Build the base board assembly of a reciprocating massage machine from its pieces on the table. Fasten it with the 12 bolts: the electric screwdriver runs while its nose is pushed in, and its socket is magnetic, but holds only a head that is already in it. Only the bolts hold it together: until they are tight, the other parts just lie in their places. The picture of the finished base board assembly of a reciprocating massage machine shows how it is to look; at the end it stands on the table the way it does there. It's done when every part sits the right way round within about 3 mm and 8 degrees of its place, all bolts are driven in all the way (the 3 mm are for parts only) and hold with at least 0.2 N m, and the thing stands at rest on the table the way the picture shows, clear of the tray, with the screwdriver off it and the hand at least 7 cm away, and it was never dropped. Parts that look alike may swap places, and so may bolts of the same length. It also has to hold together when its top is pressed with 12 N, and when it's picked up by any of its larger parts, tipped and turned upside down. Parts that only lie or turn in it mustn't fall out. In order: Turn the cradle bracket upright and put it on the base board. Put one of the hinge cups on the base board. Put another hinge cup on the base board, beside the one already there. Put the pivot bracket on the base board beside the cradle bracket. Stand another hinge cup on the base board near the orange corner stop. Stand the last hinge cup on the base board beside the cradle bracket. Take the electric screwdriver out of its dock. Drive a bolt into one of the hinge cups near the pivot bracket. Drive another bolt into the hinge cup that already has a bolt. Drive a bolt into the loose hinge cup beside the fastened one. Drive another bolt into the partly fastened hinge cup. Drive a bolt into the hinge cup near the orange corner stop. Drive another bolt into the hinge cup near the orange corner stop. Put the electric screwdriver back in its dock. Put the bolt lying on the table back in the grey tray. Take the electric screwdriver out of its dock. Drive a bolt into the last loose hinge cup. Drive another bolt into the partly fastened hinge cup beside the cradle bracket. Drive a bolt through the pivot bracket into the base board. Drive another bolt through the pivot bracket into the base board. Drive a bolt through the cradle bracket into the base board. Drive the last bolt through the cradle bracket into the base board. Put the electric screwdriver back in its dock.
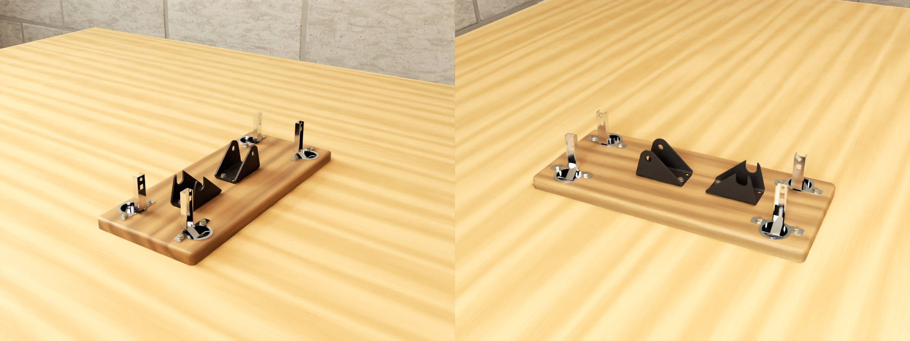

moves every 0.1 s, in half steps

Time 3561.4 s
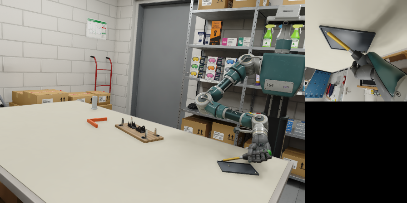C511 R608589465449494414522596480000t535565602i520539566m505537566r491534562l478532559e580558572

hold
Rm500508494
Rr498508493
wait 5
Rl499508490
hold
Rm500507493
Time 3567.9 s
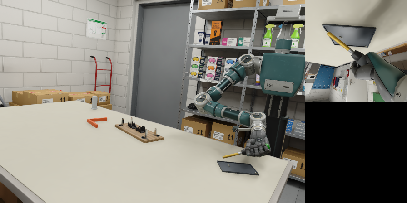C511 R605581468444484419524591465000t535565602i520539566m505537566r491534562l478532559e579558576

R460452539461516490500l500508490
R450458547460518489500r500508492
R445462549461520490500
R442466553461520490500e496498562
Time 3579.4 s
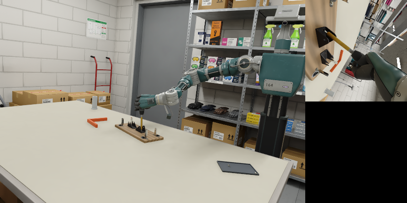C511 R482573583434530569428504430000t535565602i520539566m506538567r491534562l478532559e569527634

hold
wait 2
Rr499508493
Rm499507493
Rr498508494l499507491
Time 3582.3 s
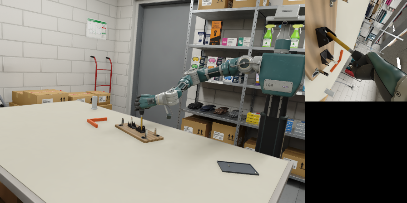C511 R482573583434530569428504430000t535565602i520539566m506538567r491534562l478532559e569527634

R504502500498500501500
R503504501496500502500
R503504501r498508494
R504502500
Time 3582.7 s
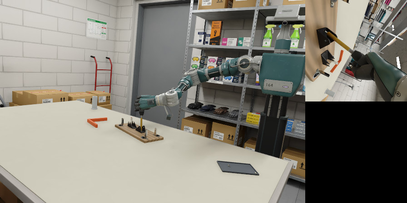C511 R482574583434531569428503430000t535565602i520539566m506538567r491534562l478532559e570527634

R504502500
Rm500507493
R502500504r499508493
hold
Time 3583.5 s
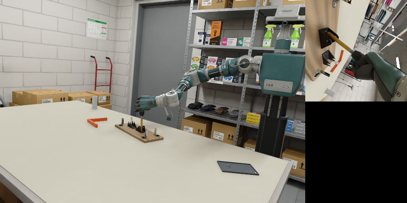C511 R482574583434529569429504430000t535565602i520539566m506537566r490534562l478532559e570528634

R505494496
R505494496503500503500
R505494496505500502500i500507490r499508494
R505494496505500502500
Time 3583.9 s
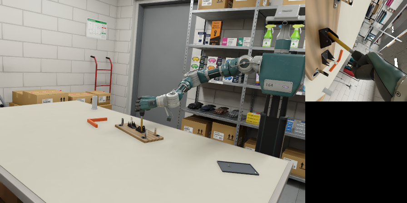C511 R483574582434526570428505430000t535565602i520539566m506537566r490534562l478532559e570529633

R505494496
R505496496503500501500
R505494496505500502500m499508494
R505494496505500502500r500508493
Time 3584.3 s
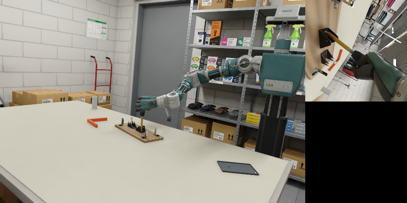C511 R483573581433523571428506430000t535565602i520539566m506537566r490534562l478532559e570530632

R505494496
R505496496503500501500
R507494495505500502500
R507494495505500502500r499508494
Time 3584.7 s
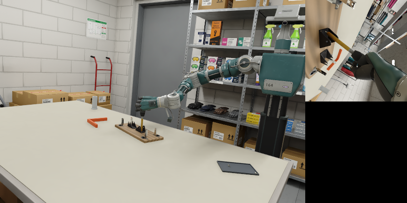C511 R484572580433520572428507431000t535565602i520539566m505538567r491534561l478532559e570532631

R505494496503500503500
R505496496503500501500m500507493l500507490
R505496496504500500500r498508495
R504496494505500502500
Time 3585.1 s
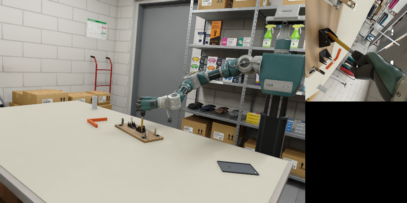C511 R484572579433517572428509431000t535565602i520539566m505538566r491533561l478532559e570533630

R505496496
R505496496503500501500i501508491
R507494495503500501500
R507494495505500502500r499508495
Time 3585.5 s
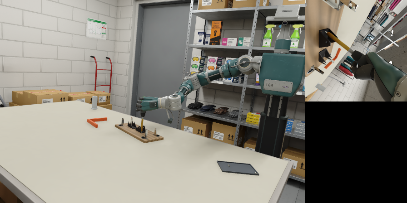C511 R485571578433514573428510432000t535565602i520539566m505537566r490534562l478532559e570534629

R504496494
R504496494503500501500
R505494496503500501500
R505494496503500503500r499508494
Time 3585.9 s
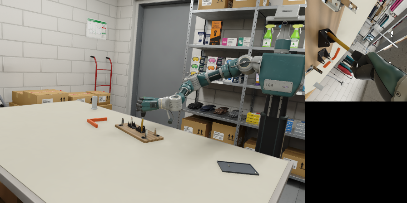C511 R485571577433511573428511432000t535565602i520539566m505537566r490534562l478532559e570535628

R505496496503500501500
R506496498503500501500
hold
R502498499
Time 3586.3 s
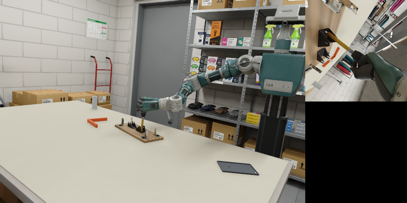C511 R485570576432508573428511432000t535565602i520539566m505537566r491534562l478532559e570536627

hold
Ri500508491
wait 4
Rr499508493
hold
hold
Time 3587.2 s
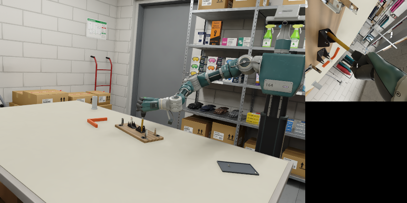C511 R485570576432508573428512432000t535565602i520539566m505537566r491534562l478532559e570536627

hold
hold
hold
Rm500508494
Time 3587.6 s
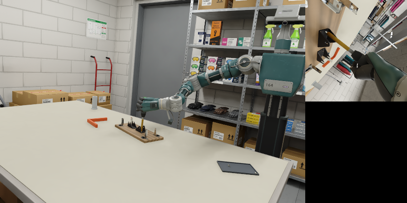C511 R485570576432508573428512432000t535565602i520539566m505537566r491534561l478532559e570536627

hold
Rr499508494
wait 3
Ri501507490l501508490
Rr499509495
hold
hold
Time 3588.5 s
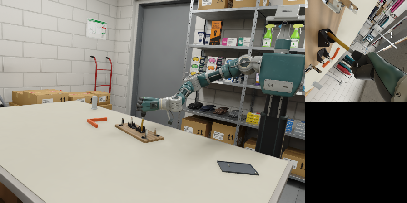C511 R485570576432508573428512432000t535565602i520539566m506538567r491534561l478533559e570536627

Rm499507493r499509495
hold
Rl500508490
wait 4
Rr498508494l499507491
hold
hold
Rm500508493r499508494
hold
hold
hold
Ri500508491
hold
R504498500l501508490
hold
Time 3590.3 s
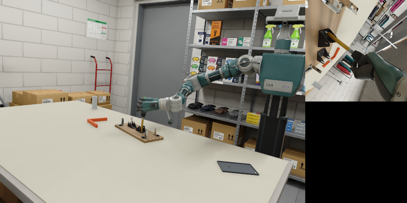C511 R485570576432508573428512432000t535565602i520539566m505538566r490534562l478532559e570536627

R504500500r499508493
R503502501
R503504501
R504506498500500500500
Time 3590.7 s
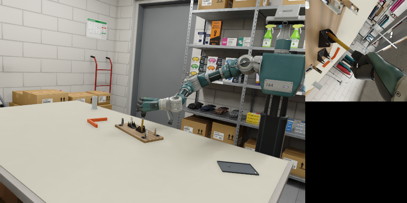C511 R485571576432508573428511432000t535565602i520539566m505538566r490534561l478533559e570536627

R504508498503500501500
R504508500
R504508500
hold
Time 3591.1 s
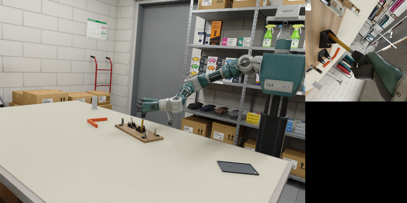C511 R485571576432508573427511432000t535565602i520539567m505538566r490533561l478533559e570537627

Rr499508495l500507490
hold
R503506501i501507490
Rr499509496
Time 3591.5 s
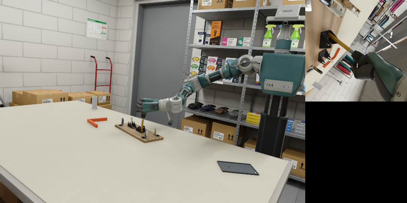C511 R485572576432508573428511432000t535565602i520539566m505538566r491533561l478532559e570537627

R504508500
hold
hold
hold
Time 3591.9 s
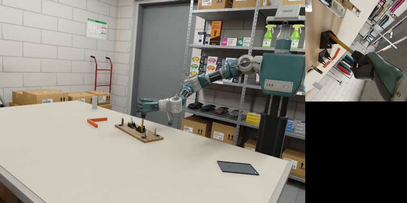C511 R485572576432508573428511432000t535565602i520539566m505538566r490534562l478532559e570537627

hold
hold
R504508500r500508494
hold
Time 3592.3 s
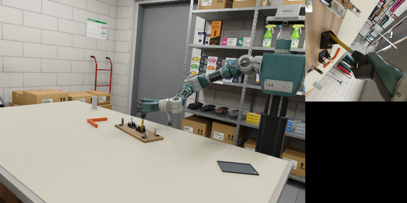C511 R485572576432508573428511432000t535565602i520539566m505538566r491534562l478532559e570537627

hold
Rr499508494
hold
Rm500508494
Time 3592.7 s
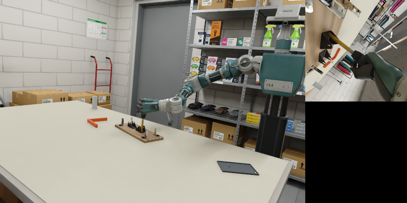C511 R485572576432508573428511432000t535565602i520539566m505538566r491534562l478532559e570537627

R504508500
hold
hold
R504508500
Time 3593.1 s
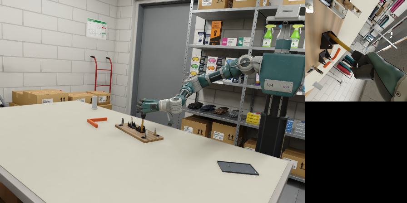C511 R485572576432508573428511432000t535565602i520539566m506538567r491534562l478532559e570537627

hold
Rr499508493l500508491
hold
Rm500507493
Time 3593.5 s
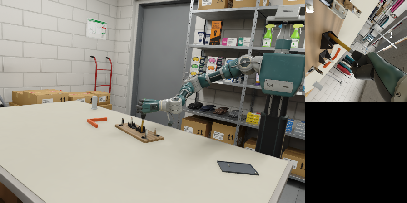C511 R485573576432508573428511432000t535565602i520539566m506538567r491534561l478533559e570537627

hold
hold
hold
Rr498508495
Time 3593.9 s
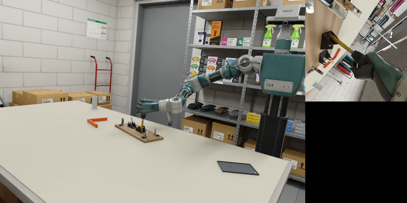C511 R485573576432508573428511432000t535565602i520539567m506538567r491534561l478533559e570537627

Rl500507490
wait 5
Rr499509496
hold
hold
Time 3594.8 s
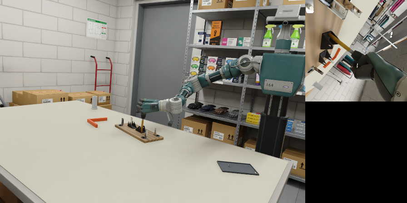C511 R485573576432508573428511432000t535565602i520539566m506538567r490534562l478533559e570537627

hold
Rl500507490
hold
hold
Rm499507493r500508494
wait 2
Ri500508491
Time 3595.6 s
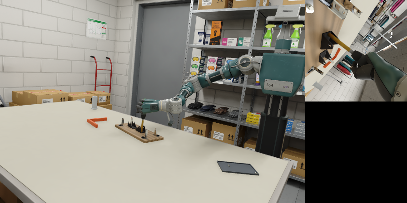C511 R485573576432508573428511432000t535565602i520539566m505538566r491534562l477532559e570537627

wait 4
Rr499508494
Rm500507493
hold
hold
Ri501507490l501507489
Rr499507493
hold
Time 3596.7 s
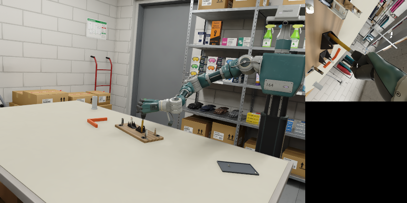C511 R485573576432508573428511432000t535565602i520539566m505537566r491533561l478532558e570537627

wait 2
Rl500508490
Rr499508495
hold
Rr498509496
hold
Rm500508494
Rl500508491
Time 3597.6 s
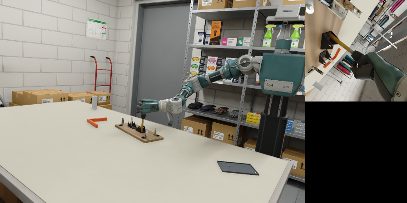C511 R485573576432508573428511432000t535565602i520539566m505537566r490534562l478532558e570537627

hold
Rr499508495
hold
hold
Rr500508494
hold
hold
Rm500507493
hold
Ri500508491
hold
hold
Rr499508494
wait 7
Ri501507490
hold
Rm499507493
hold
hold
Rr499508493
hold
hold
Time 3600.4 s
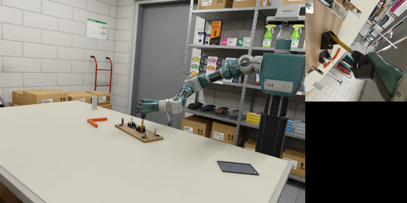C511 R485573576433508573428511432000t535565602i520539566m505538566r491534561l478533559e570537627

hold
hold
Rr499508495
Rl499507490
hold
hold
Rr498509496
Rm500508494
Rl501508490
hold
Rr499508495
hold
Rr500508494
Rm500507493
Ri500508490
hold
hold
hold
hold
hold
hold
Rl500507490
hold
hold
Rr499508494
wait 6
Rr499508493
hold
hold
hold
Rr499508495
Ri501507491
hold
hold
hold
Rr499509496
hold
hold
hold
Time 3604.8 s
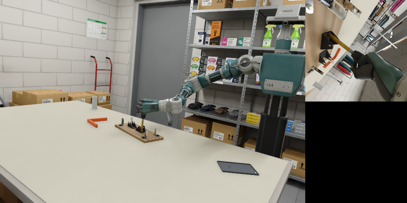C511 R485573576432508573428511432000t535565602i520539566m506538566r491534561l478532558e570537627

hold
hold
hold
hold
hold
hold
Rr499508494
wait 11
Rr499508493
hold
hold
hold
Rr499508495
Rl501508491
hold
hold
hold
Rr499509496
hold
Ri500507490
Rm499508493l500507490
